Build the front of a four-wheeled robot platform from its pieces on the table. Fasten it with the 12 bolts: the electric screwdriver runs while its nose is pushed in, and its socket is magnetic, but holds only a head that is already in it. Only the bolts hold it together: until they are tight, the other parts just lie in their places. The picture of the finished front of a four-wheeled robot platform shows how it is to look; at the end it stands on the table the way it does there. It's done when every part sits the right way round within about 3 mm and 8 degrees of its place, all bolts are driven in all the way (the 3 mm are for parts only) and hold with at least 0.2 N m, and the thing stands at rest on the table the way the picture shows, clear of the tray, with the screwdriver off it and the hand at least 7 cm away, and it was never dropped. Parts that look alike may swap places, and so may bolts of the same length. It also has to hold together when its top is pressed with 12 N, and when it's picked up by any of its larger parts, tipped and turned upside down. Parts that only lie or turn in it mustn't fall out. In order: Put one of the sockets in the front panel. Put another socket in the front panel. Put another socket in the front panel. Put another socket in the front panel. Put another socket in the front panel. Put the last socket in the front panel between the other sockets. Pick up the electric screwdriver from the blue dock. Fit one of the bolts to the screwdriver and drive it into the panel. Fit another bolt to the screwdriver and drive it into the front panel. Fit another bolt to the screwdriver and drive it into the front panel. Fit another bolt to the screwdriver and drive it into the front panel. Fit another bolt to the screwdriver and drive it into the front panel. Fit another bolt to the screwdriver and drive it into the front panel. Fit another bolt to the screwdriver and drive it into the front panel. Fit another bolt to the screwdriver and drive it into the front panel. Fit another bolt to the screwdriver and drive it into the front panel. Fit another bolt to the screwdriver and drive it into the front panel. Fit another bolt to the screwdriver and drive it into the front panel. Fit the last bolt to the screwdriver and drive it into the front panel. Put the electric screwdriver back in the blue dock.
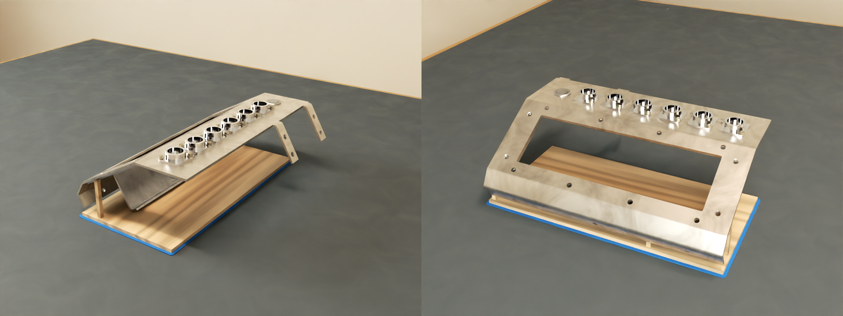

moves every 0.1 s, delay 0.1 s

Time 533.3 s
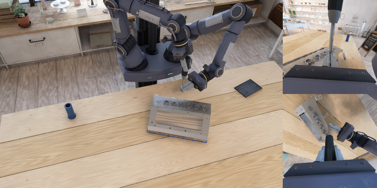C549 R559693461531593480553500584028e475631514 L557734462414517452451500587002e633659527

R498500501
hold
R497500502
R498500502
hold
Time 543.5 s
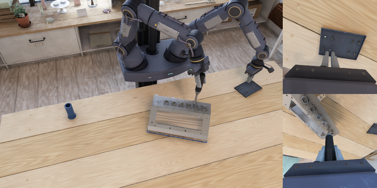C549 R575705445526593474570500571028e495636503 L675768511500600500418500443007e627651530

hold
hold
hold
hold
hold
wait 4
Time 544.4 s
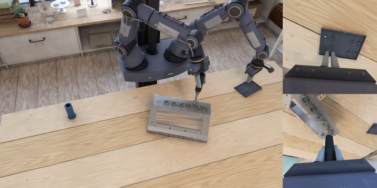C549 R575705445526593474570500571028e495636503 L675768511500600500418500443007e627651530

hold
hold
hold
hold
hold
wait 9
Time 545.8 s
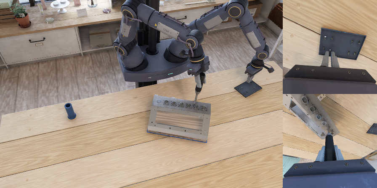C549 R575705445526593474570500571028e495636503 L675768511500600500418500443007e627651530

hold
R499499501
R499501500
R498502500
R498502501
R499501501
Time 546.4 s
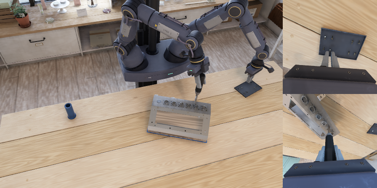C549 R575706445526593474570500571028e496637502 L675768511500600500418500443007e627651530

R499501501
R498502501
R498502501
R499501501
hold
